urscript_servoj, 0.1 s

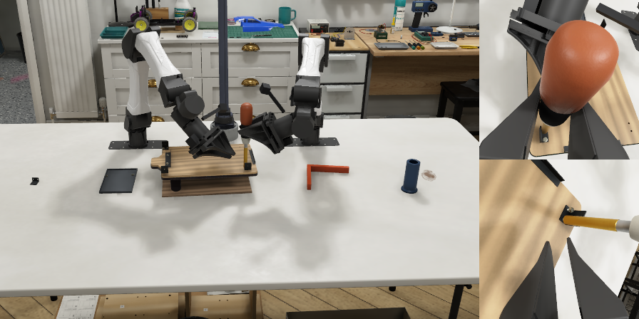R joints 29 11 109 21 65 72, 386 8 118, 29 64 -71, 44 57 69, 16. L joints 13 24 86 64 28 98, 407 43 204, -16 -87 -46, -99 16 2, 29. Camera 1876 -40 835, -90 5 -44, 5 100 0
servoj([0.5124, 0.2002, 1.8997, 0.3710, 1.1412, 1.2503]) # right
rq_move(199) # right
servoj([0.2307, 0.4201, 1.5040, 1.1143, 0.4857, 1.7106]) # left
rq_move(156) # left

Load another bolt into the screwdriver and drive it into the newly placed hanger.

servoj([0.2307, 0.4128, 1.5039, 1.1155, 0.4849, 1.7109]) # left
rq_move(190) # left
